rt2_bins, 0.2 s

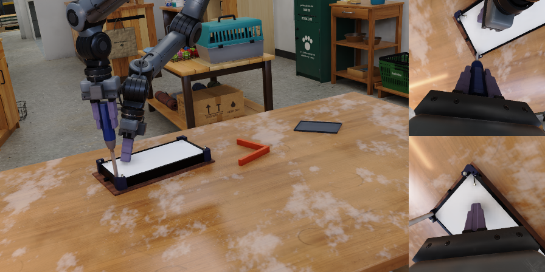R 491 48 49, 30 10 -95, -26 -95 -18, 0. L 528 164 201, 0 1 -100, -94 34 0, 30. Base. Camera 535 1400 583, -20 -92 -35, -96 24 -10

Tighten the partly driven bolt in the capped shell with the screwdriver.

0 128 128 128 128 128 128 249 128 128 128 128 128 128 255 128 128 128
